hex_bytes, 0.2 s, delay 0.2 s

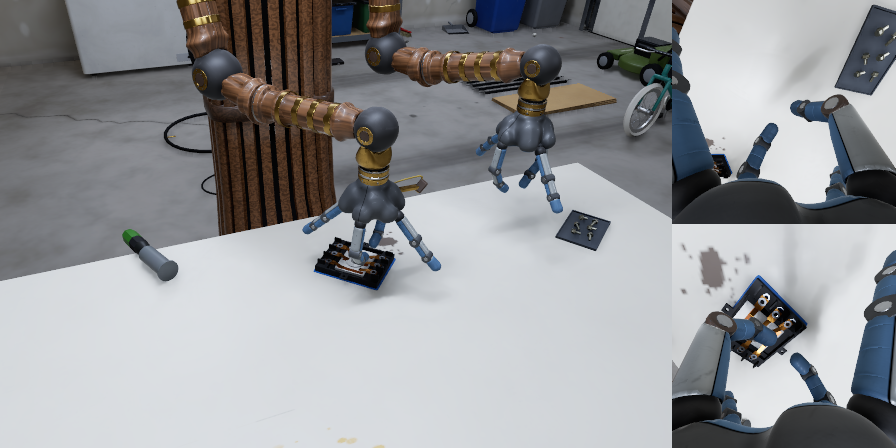R 76 676 903, 0 100 0, -42 0 -91, 34, tips 0 -27 163, 144 0 160, 0 27 163, -146 0 158. L 429 617 1102, 0 100 0, 93 0 36, 33, tips 0 26 179, 146 0 157, 0 -26 179, -144 0 159. Base. Camera 745, 0 56 83, 100 -1 0

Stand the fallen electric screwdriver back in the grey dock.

7EF7F07F0800800800D378008008008008008008008008008008008008198007F1800800800D4B8008008008008008008008008008008008005EB800801
